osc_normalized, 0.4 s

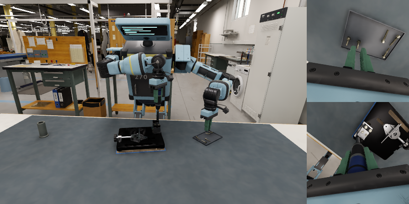R 454 91 974, 0 0 -100, 86 -50 0, 31. L 443 384 802, 0 0 -100, 72 -70 0, 13. Base. Camera 1337 122 1271, -94 -6 -33, -7 100 1

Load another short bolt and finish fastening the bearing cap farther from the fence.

[-0.001, 0.001, -0.003, 0.000, 0.000, 0.000, 1.00, -0.003, -0.002, -0.132, 0.000, -0.001, 0.014, 0.76, 0.000, 0.000, 0.000]
